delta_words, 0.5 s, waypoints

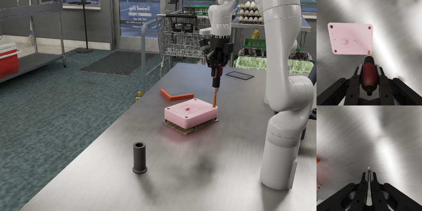R 339 481 1684, 3 96 -29, 73 18 66, 2. L 239 353 1195, 0 100 2, 75 -1 66, 29. Camera 579, 0 39 92, 100 0 0

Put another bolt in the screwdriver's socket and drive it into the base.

R left 47 up 18 near 74 tipnear 7 ccw 30 tipleft 11 close 2 L up 1 close 29
